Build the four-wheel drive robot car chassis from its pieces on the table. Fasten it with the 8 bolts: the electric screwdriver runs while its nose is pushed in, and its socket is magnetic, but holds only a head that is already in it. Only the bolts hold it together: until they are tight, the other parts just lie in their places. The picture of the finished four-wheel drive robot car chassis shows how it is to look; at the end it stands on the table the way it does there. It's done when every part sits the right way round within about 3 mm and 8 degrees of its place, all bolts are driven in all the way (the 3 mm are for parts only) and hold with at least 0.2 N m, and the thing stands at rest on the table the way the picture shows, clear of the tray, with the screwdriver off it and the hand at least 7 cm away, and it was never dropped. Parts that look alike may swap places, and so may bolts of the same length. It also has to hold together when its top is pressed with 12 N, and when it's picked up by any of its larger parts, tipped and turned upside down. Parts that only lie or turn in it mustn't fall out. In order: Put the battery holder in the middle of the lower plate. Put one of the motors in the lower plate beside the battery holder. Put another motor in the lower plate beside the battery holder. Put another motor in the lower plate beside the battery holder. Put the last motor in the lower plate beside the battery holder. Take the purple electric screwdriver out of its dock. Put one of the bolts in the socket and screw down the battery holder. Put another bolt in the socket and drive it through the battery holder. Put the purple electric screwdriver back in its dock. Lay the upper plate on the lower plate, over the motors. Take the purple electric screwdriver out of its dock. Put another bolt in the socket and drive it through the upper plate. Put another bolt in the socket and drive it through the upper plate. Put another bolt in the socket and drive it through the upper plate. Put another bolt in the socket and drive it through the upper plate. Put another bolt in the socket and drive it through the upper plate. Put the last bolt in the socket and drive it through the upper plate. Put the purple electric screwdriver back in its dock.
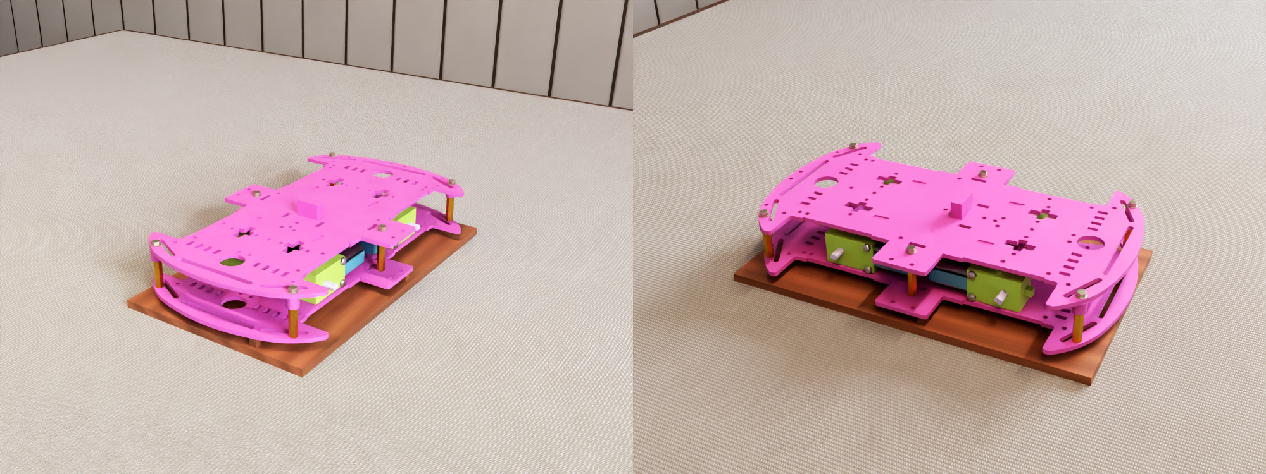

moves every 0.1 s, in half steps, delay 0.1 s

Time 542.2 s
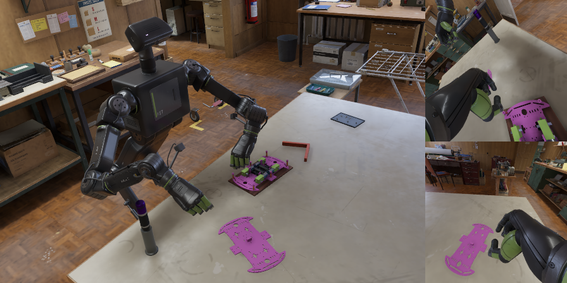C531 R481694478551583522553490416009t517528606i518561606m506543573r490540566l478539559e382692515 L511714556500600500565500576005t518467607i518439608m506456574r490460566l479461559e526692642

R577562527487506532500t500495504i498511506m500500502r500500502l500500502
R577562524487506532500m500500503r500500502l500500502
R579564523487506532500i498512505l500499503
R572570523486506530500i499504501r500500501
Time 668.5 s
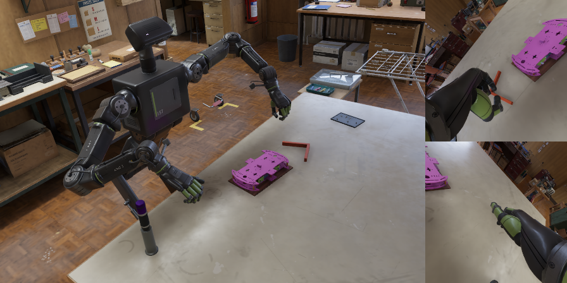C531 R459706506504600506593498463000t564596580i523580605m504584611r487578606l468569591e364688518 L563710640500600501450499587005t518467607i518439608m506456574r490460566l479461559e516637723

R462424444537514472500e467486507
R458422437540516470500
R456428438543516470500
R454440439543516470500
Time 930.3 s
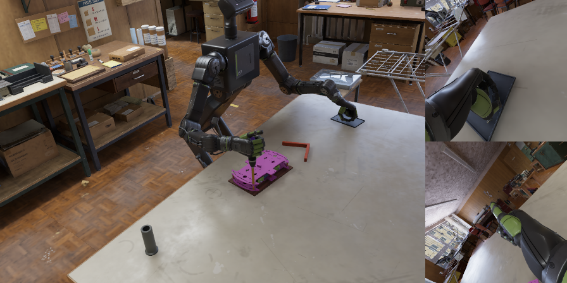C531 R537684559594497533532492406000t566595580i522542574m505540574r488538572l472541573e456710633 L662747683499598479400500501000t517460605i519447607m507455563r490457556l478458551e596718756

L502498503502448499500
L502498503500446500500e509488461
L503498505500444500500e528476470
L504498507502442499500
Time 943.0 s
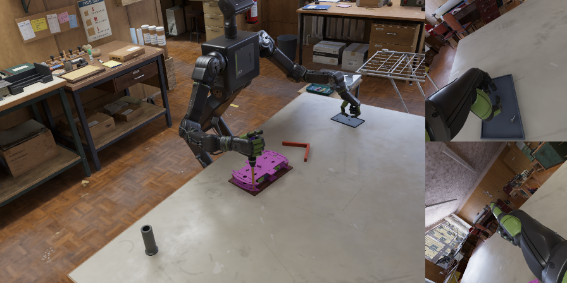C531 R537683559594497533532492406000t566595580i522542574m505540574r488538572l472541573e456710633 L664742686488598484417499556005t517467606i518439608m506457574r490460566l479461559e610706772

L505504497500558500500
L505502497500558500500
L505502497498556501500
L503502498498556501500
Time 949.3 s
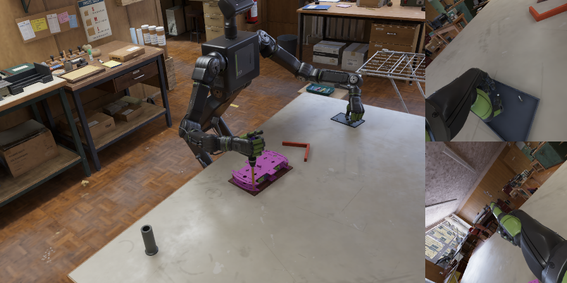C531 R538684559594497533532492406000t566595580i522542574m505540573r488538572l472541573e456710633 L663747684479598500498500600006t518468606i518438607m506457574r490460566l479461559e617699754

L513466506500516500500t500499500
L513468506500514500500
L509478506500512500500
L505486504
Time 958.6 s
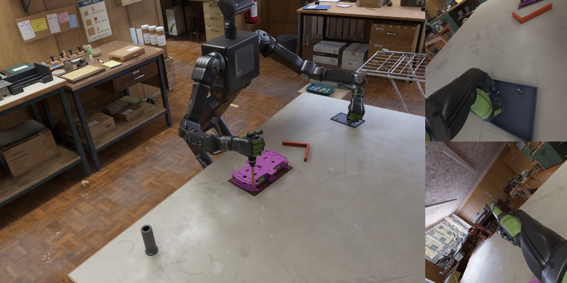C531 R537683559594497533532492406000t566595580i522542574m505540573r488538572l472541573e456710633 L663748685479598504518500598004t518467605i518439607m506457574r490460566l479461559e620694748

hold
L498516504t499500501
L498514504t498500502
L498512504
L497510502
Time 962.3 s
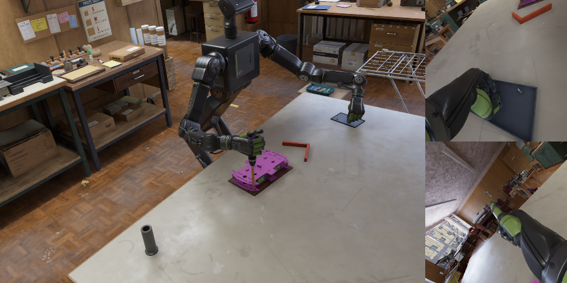C531 R537682559594497533532492406000t566595580i522542574m505540573r488538572l472541573e456710633 L663748685479598504518500598000t518460604i520447606m506455563r490457556l478458551e618696746

R499488503 L501488502
R501484502 L501492502t501495498i501505498
R501482502
R499486503
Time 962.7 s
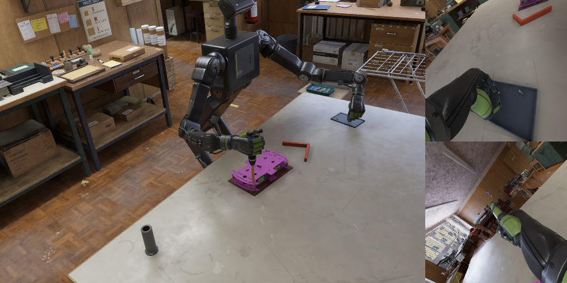C531 R537681559594496533532492406000t566595580i522542574m505540573r488538572l472541573e456709633 L663745685479598504518500598000t518460605i519447607m506455563r490457556l478458551e619695747

L498498504i501505497
hold
L499498503
hold
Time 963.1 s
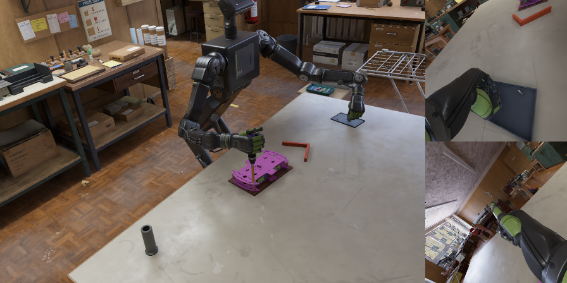C531 R537680559594496533532492406000t566595580i522542574m505540573r488538572l472541573e455709632 L663745685479598504518500598000t518460605i520447607m506455563r490457556l478458551e618696747

hold
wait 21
R500494504 L499496503
R500486504 L499488503499498503500
R503476508500500500500 L499476503499496506500
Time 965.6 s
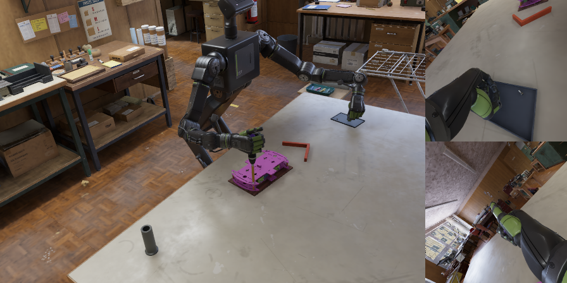C531 R537679559594496533532492406000t566595580i522542574m505540573r488538572l472541573e455709632 L663745685479598504518500598000t518460605i520447607m506455563r490457556l478458551e619695747

R511466524501498494500 L498456504496494509500
R521462544501494487500 L495436503494490513500
R533458560503492482500 L488424493491484520500
R539456568505492478500 L477426475490480525500
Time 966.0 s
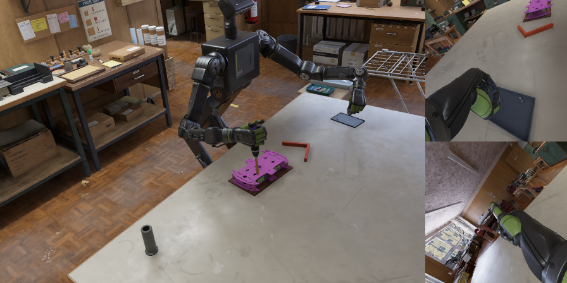C531 R540674563593491535534492406000t566595580i522542574m505540573r488538572l472541573e456710633 L662736685473596500513503599000t518460605i520447607m506455563r490457556l478458551e619695748

R540452570506490475500e525526524 L461452454490482525500
R541450571504490473500 L450478440492482524500
R542450573506490472500 L444488431492482524500
R541456576506490472500 L446490430492484521500
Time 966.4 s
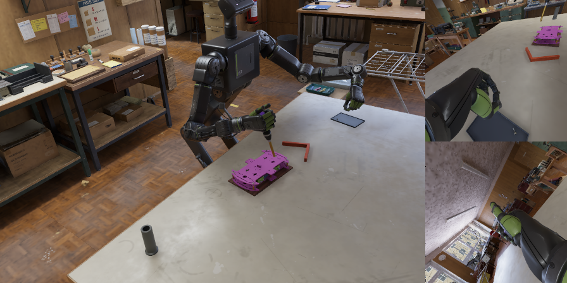C531 R550662580586470541539488409000t566595580i522542574m505540573r488538572l472541573e461715639 L652725673454588488495511599000t518460605i520447607m506455563r490457556l478458551e617698746

R540462581506488472500 L440492429492484521500
R540466581506488472500e553530542 L439492430492482521500
R545464578505490471500 L439494430491482520500
R550464570504490473500 L440496432490484521500t501495498e471522485
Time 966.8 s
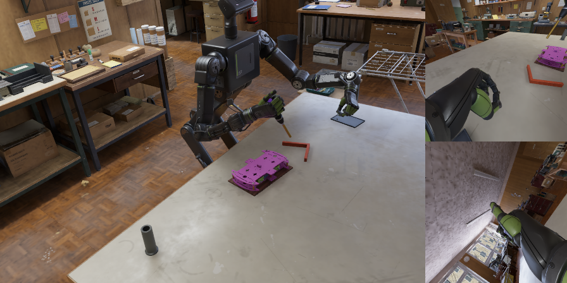C531 R559653597574450545543484411000t566595580i522542574m505540573r488538572l472541573e472722647 L639723656443579476480514597000t518460605i520447607m506455563r490457556l478458551e609704740

R546470561504490476500e564514533 L440498432491484523500e480518498
R538478549504492481500e543508523 L438500433492482521500e483516504
R523488533502496489500e525504513 L435500435491482520500e487514506
R512492519500498493500e513502506 L435502435491484520500e490510504
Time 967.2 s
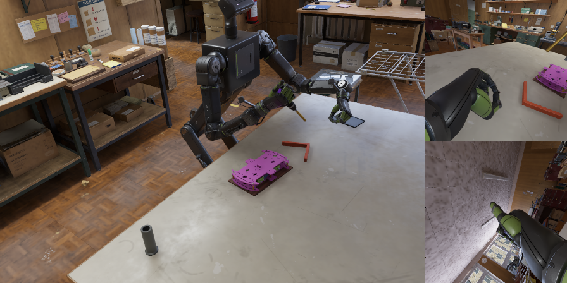C531 R568648609561437548546479414000t566595580i522542574m505540573r488538572l472541573e485726655 L625723640435567464465516592000t518460606i520447607m506455563r490457556l478458551e604708738

R504496510 L439502437492484521500e494504499
L444500441491484520500
R499498503e495498496 L454496451492486517500e477510482
Re493498493 L463494460494488513500
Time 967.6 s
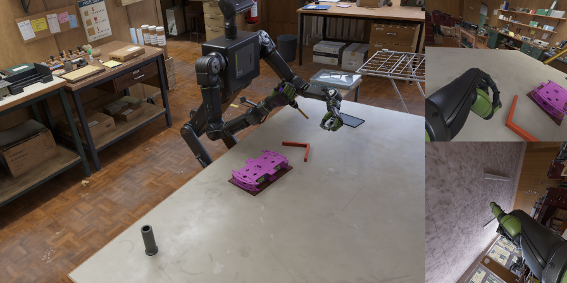C531 R569647611560435548546478414000t566595580i522542574m505540573r488538572l472541573e487726656 L612723626430554453453515587000t518460606i520447607m506455563r490457556l478458551e601710737

L477494475496492509500
L484494486
L495494496498498501500
L498496501
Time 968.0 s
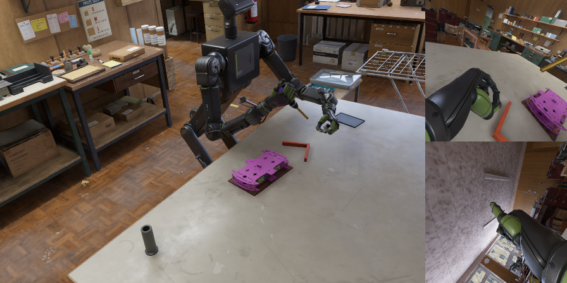C531 R569647611560436548546479414000t566595580i522542574m505540573r488538572l472541573e486726655 L607722620429549448448513584000t518460606i520447607m506455563r490457556l478458551e598711734

hold
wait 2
Lt502495497
hold
hold
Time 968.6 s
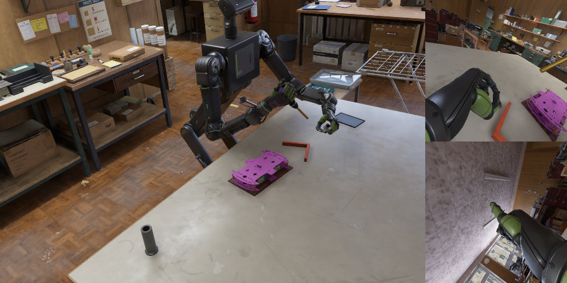C531 R569647611560436548546478414000t566595580i522542574m505540573r488538572l472541573e486726655 L607722620430548448447514584000t518460606i520447607m506455563r490457556l478458551e597712734

hold
hold
hold
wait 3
R499496503499500498500
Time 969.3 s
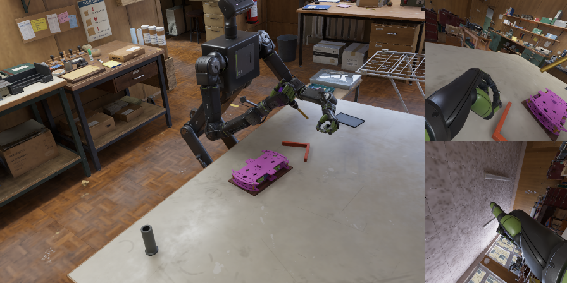C531 R569647611560436548546478414000t566595580i522542574m505540573r488538572l472541573e486726655 L607722620430548448447514584000t519460606i520447607m506455563r490457556l478458551e597712734

hold
hold
hold
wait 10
R502500506500498500500e496500498
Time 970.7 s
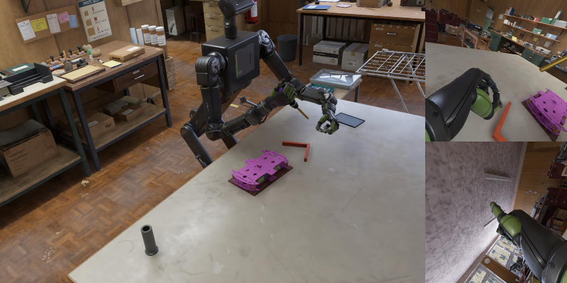C531 R569647611559435548546478414000t566595580i522542574m505540573r488538572l472541573e487726655 L607722620430548448447514584000t519460606i520447607m506455563r490457556l478458551e597712734

R506508510499498498500e498500501 L498496501503502501500t500495498
R517522515496496498500 L499496498506506501500
R527536521492492498500e523504518 L500496500507510503500
R535546525491488496500 L501498502507510503500t500495497
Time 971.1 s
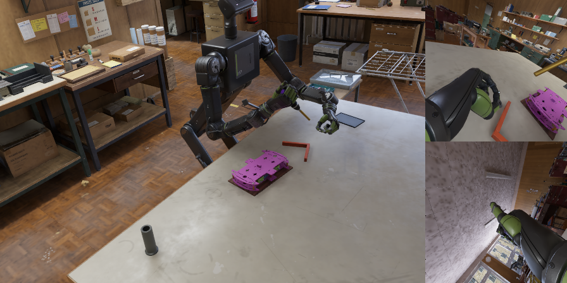C531 R571650612558435550547477415000t566595580i522542574m505540573r488538572l472541573e487726657 L607721620428549450449512585000t519460606i520447607m506455563r490457556l478458551e598710733

R538550530491486496500 L500498500508510502500
R537548531491490496500 L498498501507510503500
R528538522494494499500 L499496503504506502500
R520528513 L499496503503504501500
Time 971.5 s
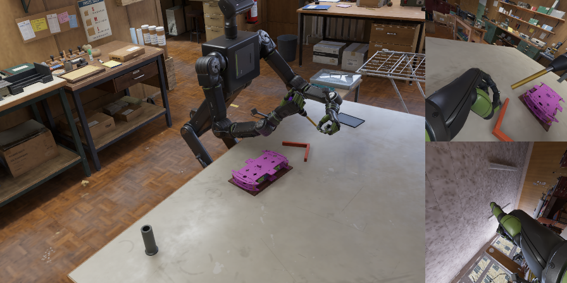C531 R579662618552437558553471421000t566595580i522542574m505540573r488538572l472541573e495727662 L607721620424550459456506589000t519460606i520447607m506455563r490457556l478458551e601707730

R514518508497498499500
R508510505497500499500
R504502502
hold
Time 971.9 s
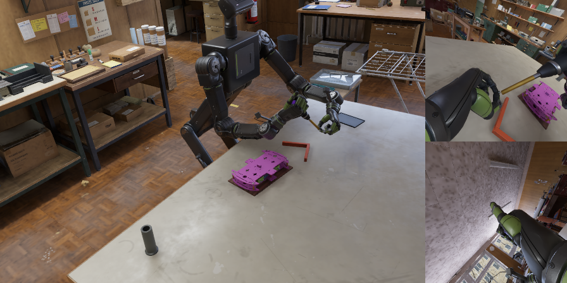C531 R582667620551438560554469422000t566595580i522542574m505540573r488538572l472541573e498727664 L607721620423550461457504590000t519460606i520447607m506455563r490457556l478458551e601706729

R499496503
hold
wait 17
L499498503503504501500
L501498509509512504500
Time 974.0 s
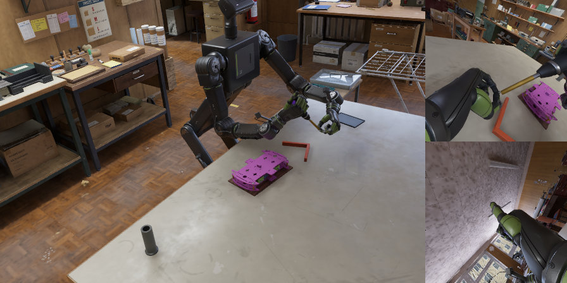C531 R582667620551438560554469422000t566595580i522542574m505540573r488538572l472541573e498727664 L607721620423550461458504590000t519460606i520447607m506455563r490457556l478458551e601706729

L499496510515518505500
L499496506516520506500
L499494503513516506500
hold
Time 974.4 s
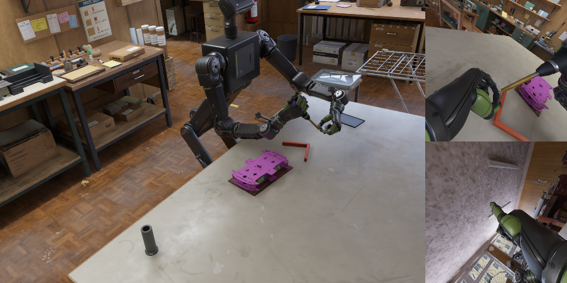C531 R582667620551438560554469422000t566595580i522542574m505540573r488538572l472541573e498727664 L607721622417550475468494595000t519460606i520447607m506455563r490457556l478458551e604700724

L499496503502502499500
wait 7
L498498501
hold
hold
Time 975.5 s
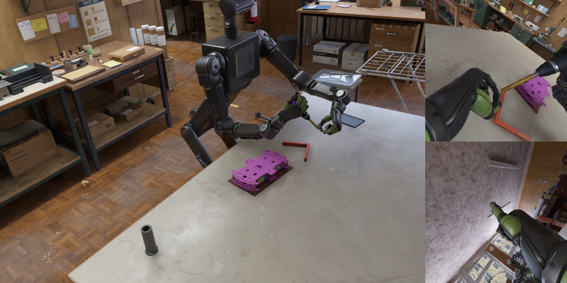C531 R582667620551438560554469422000t566595580i522542574m505540573r488538572l472541573e498727664 L607721622416550480471491595000t519460606i520447607m506455563r490457556l478458551e605698722

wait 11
L498496504494494499500
L495496503488488496500
L496496505487484494500
L498496504488482496500
